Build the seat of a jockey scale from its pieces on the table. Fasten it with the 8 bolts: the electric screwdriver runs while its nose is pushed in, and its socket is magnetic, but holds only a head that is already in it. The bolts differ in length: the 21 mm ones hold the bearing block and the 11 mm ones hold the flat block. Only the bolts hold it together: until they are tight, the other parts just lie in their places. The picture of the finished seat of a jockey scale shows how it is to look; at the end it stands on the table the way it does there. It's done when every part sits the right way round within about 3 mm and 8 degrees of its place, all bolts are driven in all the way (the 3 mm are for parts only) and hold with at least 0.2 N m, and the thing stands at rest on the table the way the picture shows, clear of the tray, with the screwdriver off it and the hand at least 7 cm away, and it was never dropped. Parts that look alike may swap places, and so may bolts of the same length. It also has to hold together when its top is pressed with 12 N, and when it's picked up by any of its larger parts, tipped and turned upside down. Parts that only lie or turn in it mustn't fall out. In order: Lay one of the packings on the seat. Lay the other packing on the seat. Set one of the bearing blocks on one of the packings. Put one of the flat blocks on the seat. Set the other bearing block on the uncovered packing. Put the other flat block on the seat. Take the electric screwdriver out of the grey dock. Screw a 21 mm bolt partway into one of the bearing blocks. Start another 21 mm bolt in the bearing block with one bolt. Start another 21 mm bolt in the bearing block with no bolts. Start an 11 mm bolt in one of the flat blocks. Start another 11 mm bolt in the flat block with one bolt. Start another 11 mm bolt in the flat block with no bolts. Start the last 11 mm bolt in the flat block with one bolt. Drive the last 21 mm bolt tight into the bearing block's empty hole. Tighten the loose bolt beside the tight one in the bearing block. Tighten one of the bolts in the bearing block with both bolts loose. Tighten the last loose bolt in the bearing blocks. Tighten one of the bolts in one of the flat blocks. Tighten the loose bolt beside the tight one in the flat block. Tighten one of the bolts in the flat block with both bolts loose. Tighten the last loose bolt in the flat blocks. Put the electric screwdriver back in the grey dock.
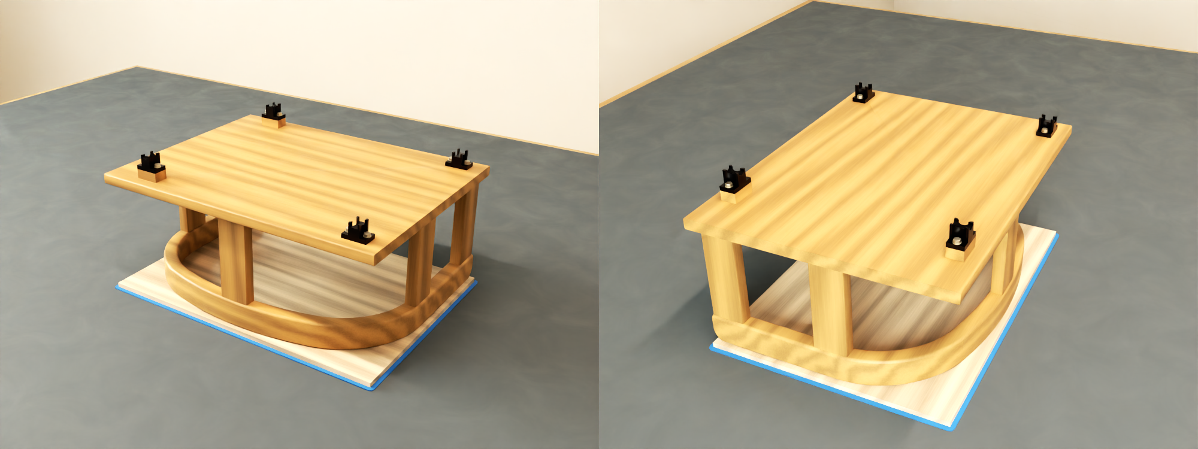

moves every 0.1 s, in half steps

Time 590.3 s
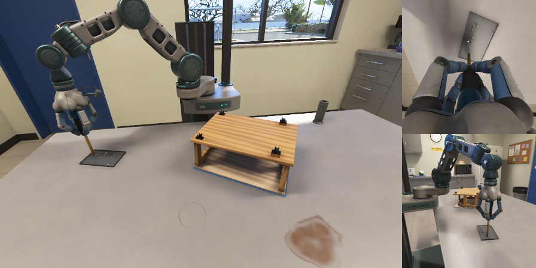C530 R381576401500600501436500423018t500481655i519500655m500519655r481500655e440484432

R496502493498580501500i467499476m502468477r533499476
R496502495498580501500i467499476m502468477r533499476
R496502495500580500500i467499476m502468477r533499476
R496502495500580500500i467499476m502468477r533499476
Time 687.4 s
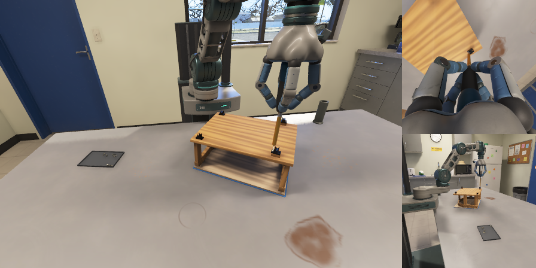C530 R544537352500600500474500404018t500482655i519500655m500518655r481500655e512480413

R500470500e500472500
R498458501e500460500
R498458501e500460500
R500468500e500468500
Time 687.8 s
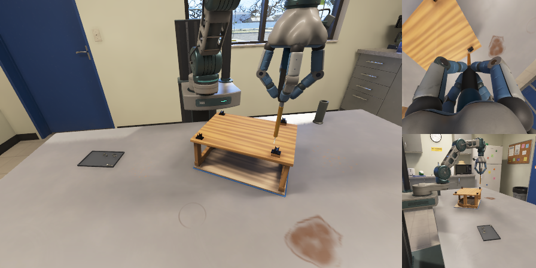C530 R544529352500600500474500404018t500482655i519500655m500518655r481500655e512473413

R501482502
hold
hold
R500498500
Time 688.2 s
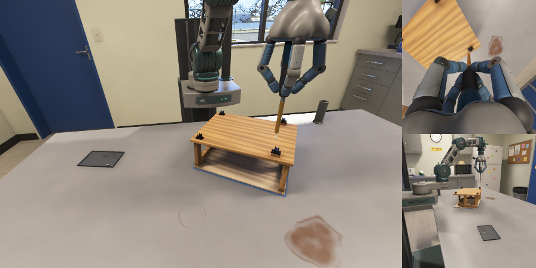C530 R544527352500600500474500404018t500482655i519500655m500518655r481500655e513471413

hold
hold
hold
hold
hold
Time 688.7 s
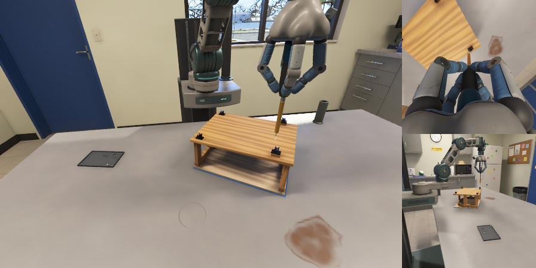C530 R544527352500600500474500404018t500482655i519500655m500518655r481500655e513471413

R498502499
R495504495
R491512488
R487522483499498498500
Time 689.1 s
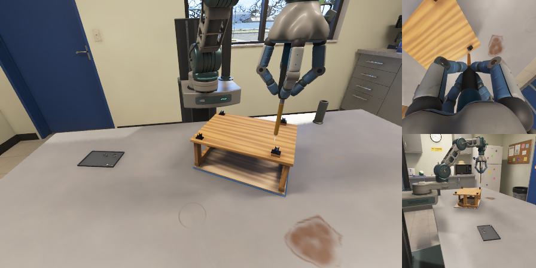C530 R543528350500600500474500404018t500482655i519500655m500518655r481500655e512472411

R487522483
R491514490
R499506498
hold
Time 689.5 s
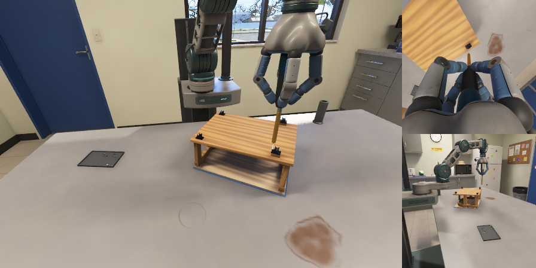C530 R541532348500600500475500403018t500482655i519500655m500518655r481500655e509476407

hold
hold
hold
hold
R502498501
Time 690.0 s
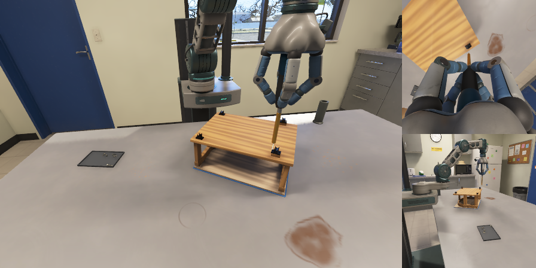C530 R541532348501600500475500403018t500482655i519500655m500518655r481500655e509476407

R504498501
R508498498502500499500
R508498498e506490513
R508496498
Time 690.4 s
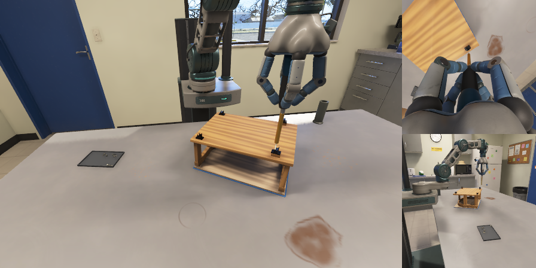C530 R543532348501600501475501403018t500482655i519500655m500518655r481500655e511474409

Re502490516
R498498499e504486522
R497496503498500501500e505490519
R492494500
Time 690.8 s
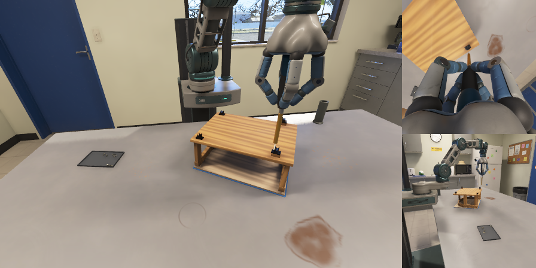C530 R542532347501600501474501403018t500482655i519500655m500518655r481500655e511472412

R492496500499500502500
R496496501
hold
hold
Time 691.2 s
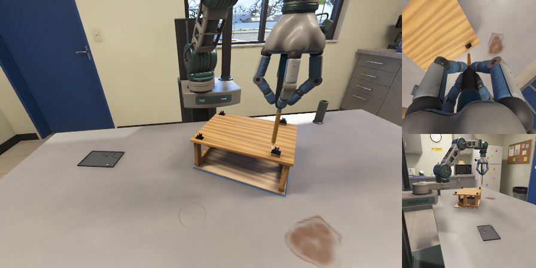C530 R541532347500600500474500403018t500482655i519500655m500518655r481500655e511472413

hold
hold
hold
hold
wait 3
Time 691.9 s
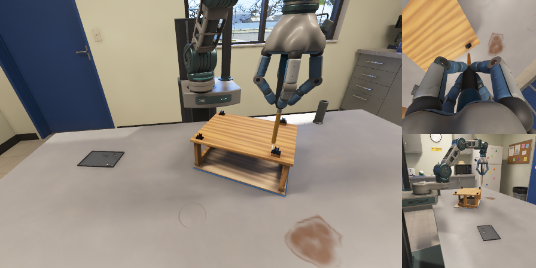C530 R541532347500600500474500403018t500482655i519500655m500518655r481500655e511472413

hold
hold
hold
hold
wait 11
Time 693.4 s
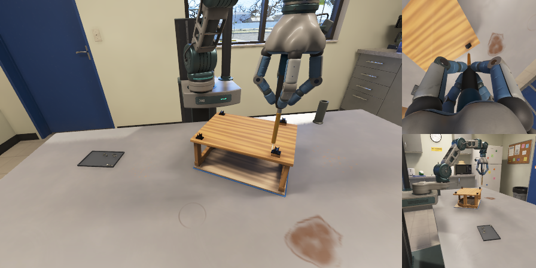C530 R541532347500600500474500403018t500482655i519500655m500518655r481500655e511472413

hold
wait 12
R501498504
R504498507m500468478
R508496512
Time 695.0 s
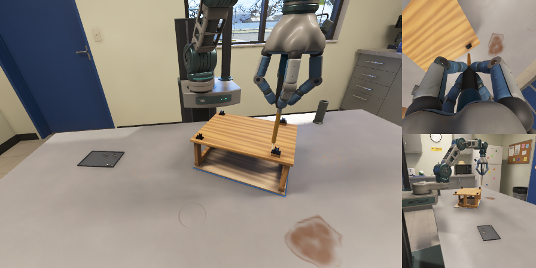C530 R541532348500600500474500403018t500482655i519500655m500518655r481500655e512472414

R512496520
R512500520
R508504514
R504506507
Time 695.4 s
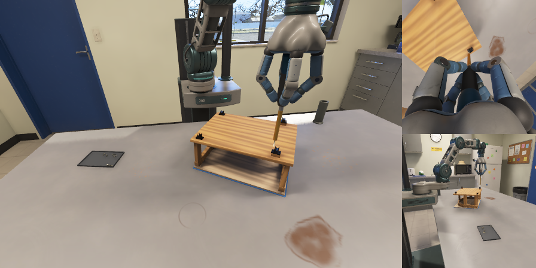C530 R544533352500600500474500403018t500482655i519500655m500518655r481500655e512470416

R501510504
R501510502
R500508500
R500506500
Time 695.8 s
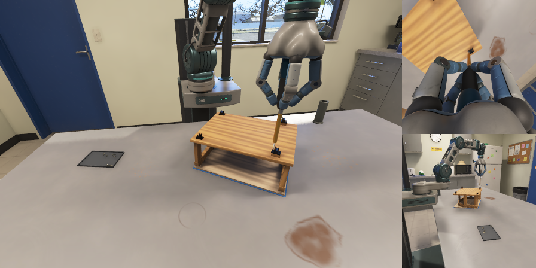C530 R544535352500600500474500403018t500482655i519500655m500518655r481500655e512470417

hold
hold
hold
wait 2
R500498500
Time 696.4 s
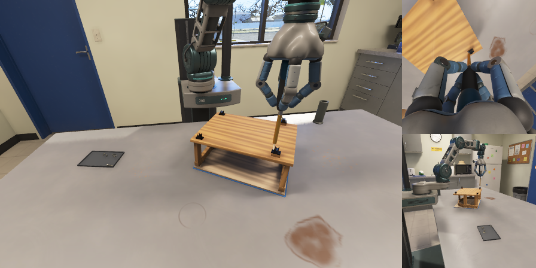C530 R544536352500600500474500403018t500482655i519500655m500518655r481500655e511470417

hold
R499500498
R499502498
R499502498
R500502500
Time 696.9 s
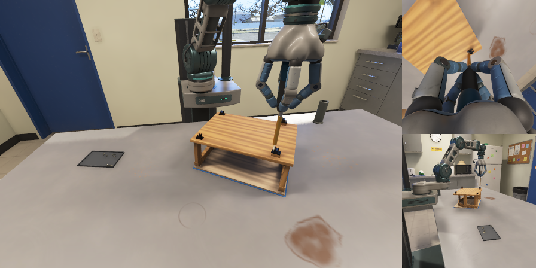C530 R544536352500600500474500403018t500482655i519500655m500518655r481500655e512470416

R500502500
R500502500
R500504500
R500506500
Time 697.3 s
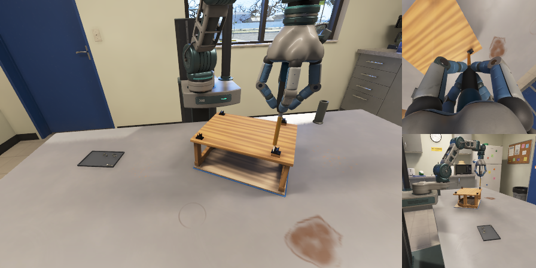C530 R544537352500600500474500403018t500482655i519500655m500518655r481500655e512470416

hold
R500506500
R500508500
hold
hold
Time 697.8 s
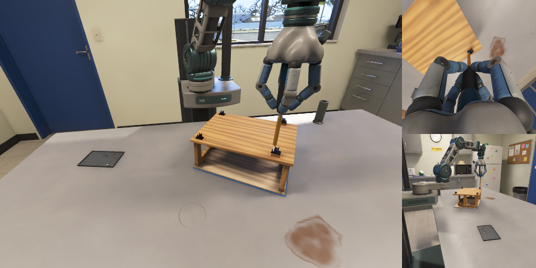C530 R544537352500600500474500403018t500482655i519500655m500518655r481500655e512470416

hold
hold
hold
hold
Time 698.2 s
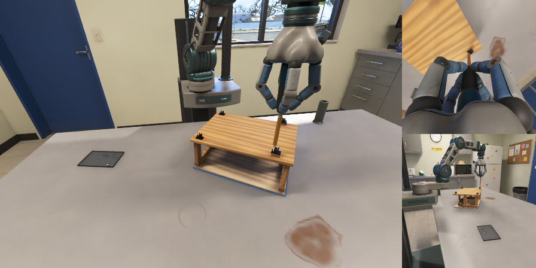C530 R544537352500600500475500403018t500482655i519500655m500518655r481500655e512470416

hold
hold
hold
R501508502
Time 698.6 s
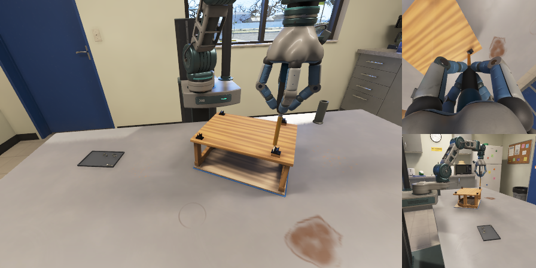C530 R544537352500600500475500403018t500482655i519500655m500518655r481500655e512470416

hold
hold
hold
R498508501
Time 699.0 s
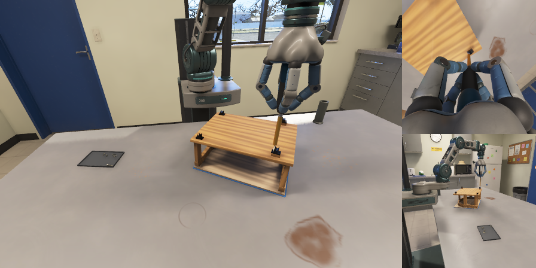C530 R544537352500600500475500403018t500482655i519500655m500518655r481500655e512470416

hold
hold
hold
hold
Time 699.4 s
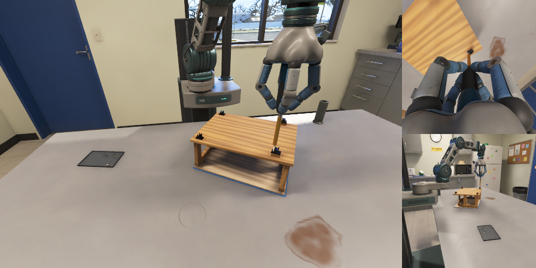C530 R544537352500600500475500403018t500482655i519500655m500518655r481500655e511470416

R500508500
hold
hold
hold
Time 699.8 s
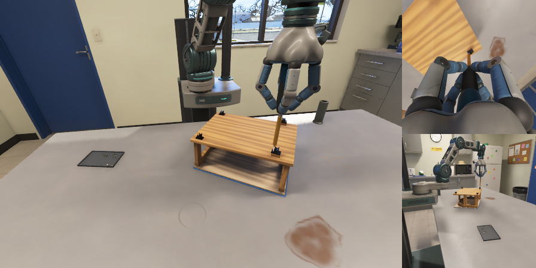C530 R544537352500600500475500403018t500482655i519500655m500518655r481500655e511470416

Rm500468477
hold
hold
R502506499r534500476
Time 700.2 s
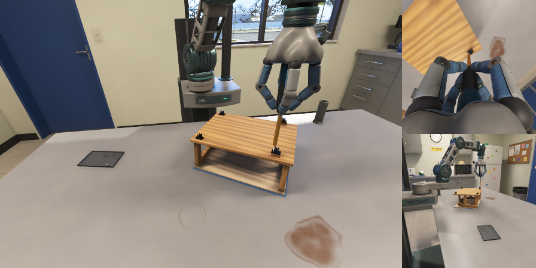C530 R544537352500600500475500403018t500482655i519500655m500518655r481500655e511470416

hold
R501508502
hold
R499506502
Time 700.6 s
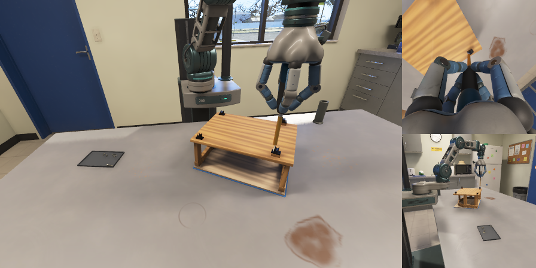C530 R544537352500600500475500403018t500482655i519500655m500518655r481500655e512470416

R498506501
hold
R498506499
R499506498
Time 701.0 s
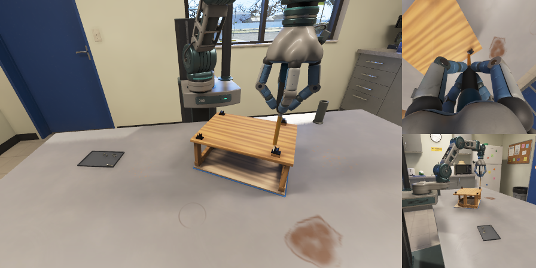C530 R544537352500600500475500403018t500482655i519500655m500518655r481500655e511470416

hold
hold
R501506502500500500500
hold
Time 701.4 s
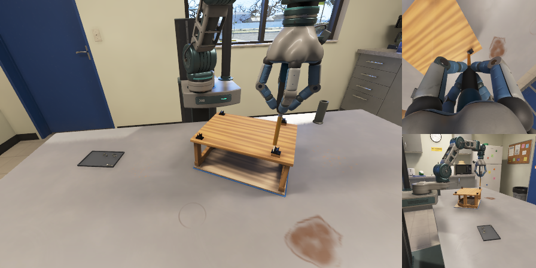C530 R544537352500600500475500403018t500482655i519500655m500518655r481500655e511470416

hold
hold
hold
hold
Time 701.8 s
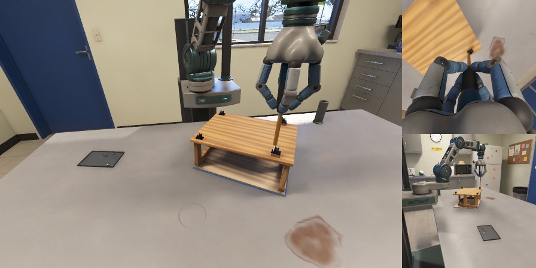C530 R544537352500600499475499403018t500482655i519500655m500518655r481500655e511470417

R500500500
R499492498
R499492498
R500494500
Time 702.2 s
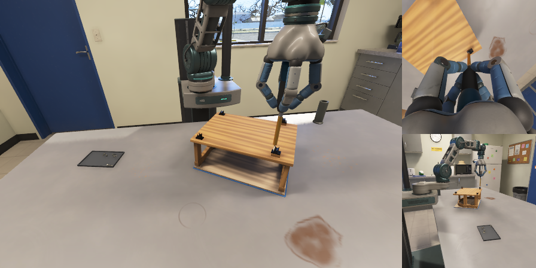C530 R544536351500600500475500403018t500482655i519500655m500518655r481500655e512470416

hold
R499498504
hold
hold
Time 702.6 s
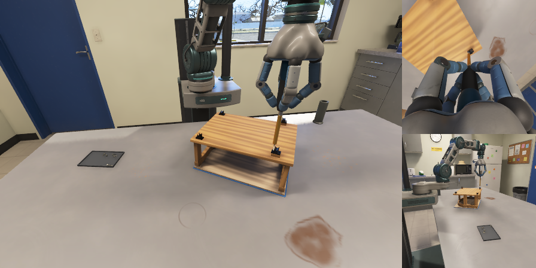C530 R544536352500600500475500403018t500482655i519500655m500518655r481500655e511470417

R500500500
R500502500
R500504500
R500504500
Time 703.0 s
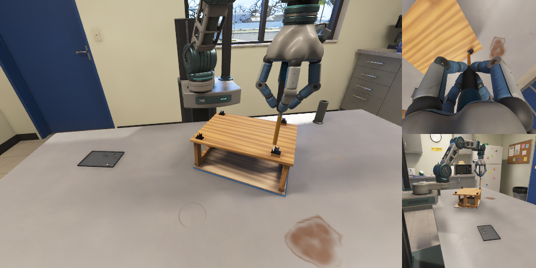C530 R544537352500600500475500403018t500482655i519500655m500518655r481500655e511470417

R500506500
R500508500
hold
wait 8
R500504500
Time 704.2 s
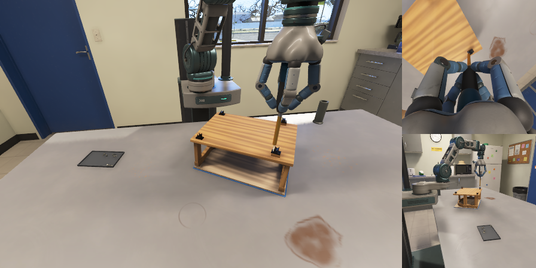C530 R544537352500600500475500403018t500482655i519500655m500518655r481500655e511470417

R500496500
R500492500
hold
hold
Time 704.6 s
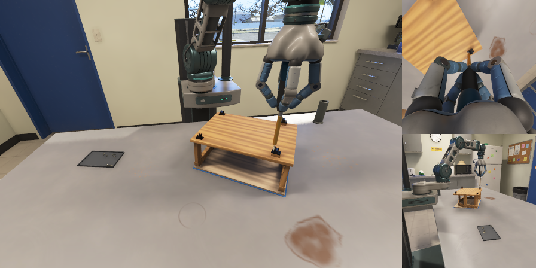C530 R544536352500600500475500403018t500482655i519500655m500518655r481500655e512470417

R502496499
R504496499
hold
R500498500
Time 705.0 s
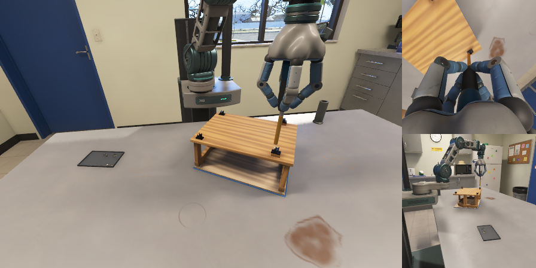C530 R545536352500600500475500403018t500482655i519500655m500518655r481500655e512470416

R500500500
R500502500
R500504500
R500504500
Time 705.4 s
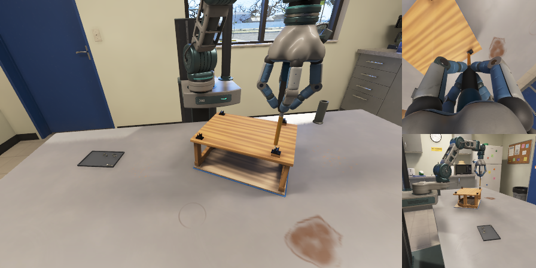C530 R545537352500600500475500403018t500482655i519500655m500518655r481500655e512470416

R500506500
R500508500
hold
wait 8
R500500500
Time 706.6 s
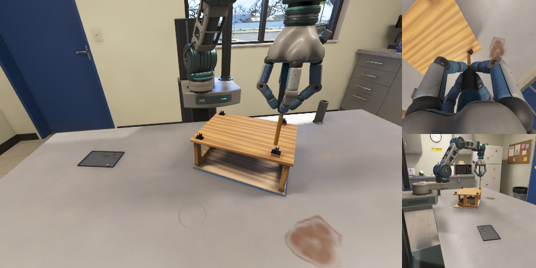C530 R545537352500600500475500403018t500482655i519500655m500518655r481500655e512470416

R500492500
R500492500
hold
R498496501
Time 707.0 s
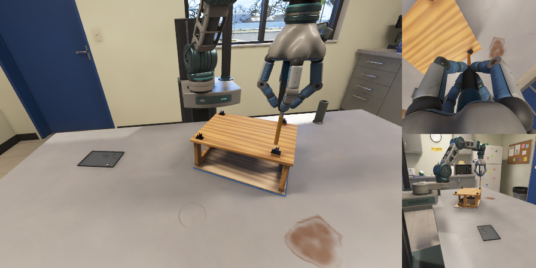C530 R545536352500600500475500403018t500482655i519500655m500518655r481500655e512470416

R497498503
hold
hold
R500500500
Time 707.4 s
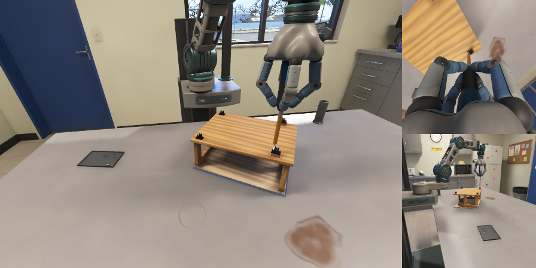C530 R544536352500600500475500403018t500482655i519500655m500518655r481500655e512470417

R500502500
R499504502
R499504502
R501506502
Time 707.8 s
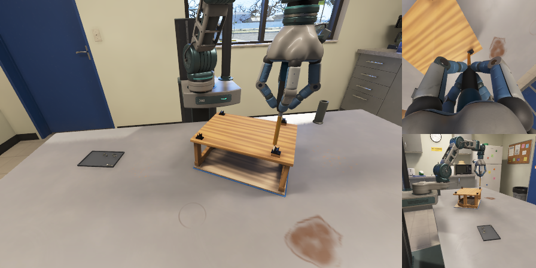C530 R544537352500600500475500403018t500482655i519500655m500518655r481500655e511470417

R500508500
R500508500
hold
hold
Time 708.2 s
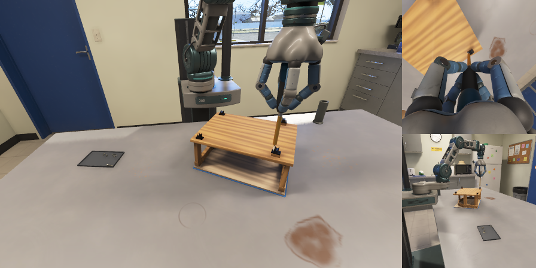C530 R544537352500600499475500403018t500482655i519500655m500518655r481500655e511470417

hold
hold
hold
hold
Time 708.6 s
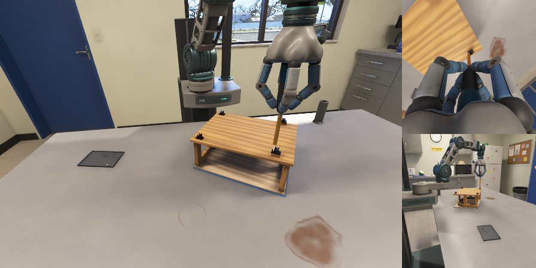C530 R544537352500600499475500403018t500482655i519500655m500518655r481500655e511470417

hold
hold
R500504500
R500496500
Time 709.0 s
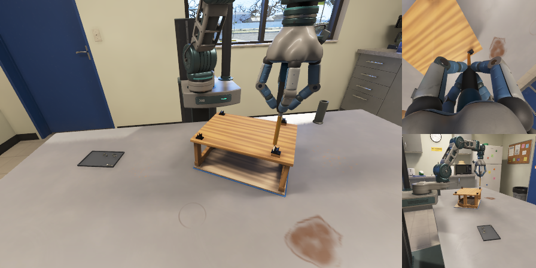C530 R544537352500600499475500403018t500482655i519500655m500518655r481500655e511470417

R500492500
R500494500
hold
R497496497
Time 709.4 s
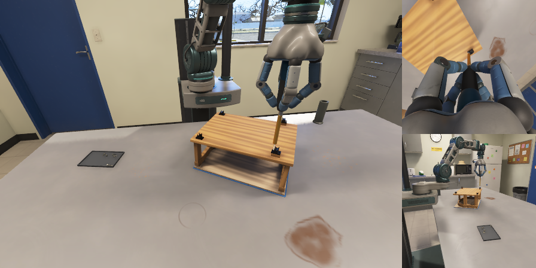C530 R544536352500600500475500403018t500482655i519500655m500518655r481500655e512470417

R496498495
hold
hold
R501500502
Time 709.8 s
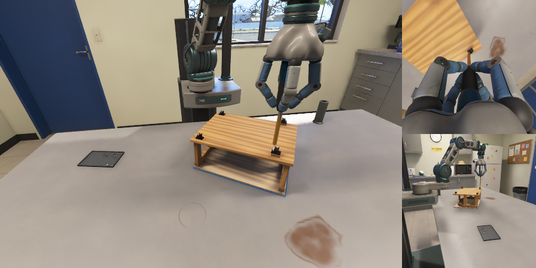C530 R544536352500600500475500403018t500482655i519500655m500518655r481500655e512470416

R498502501
R498504501r534500475
R500506500
R501508502
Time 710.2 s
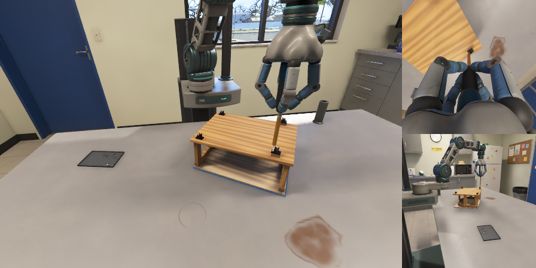C530 R544537352500600500475500403018t500482655i519500655m500518655r481500655e511470416

hold
R500506500
R500506500
hold
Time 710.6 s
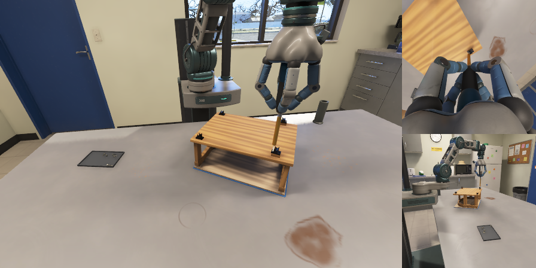C530 R544537352500600499475499403018t500482655i519500655m500518655r481500655e511470417

hold
hold
hold
hold
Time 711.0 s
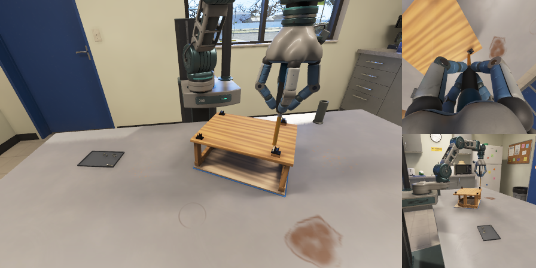C530 R544537352500600499475499403018t500482655i519500655m500518655r481500655e511470417

hold
hold
R500500500
R500492500
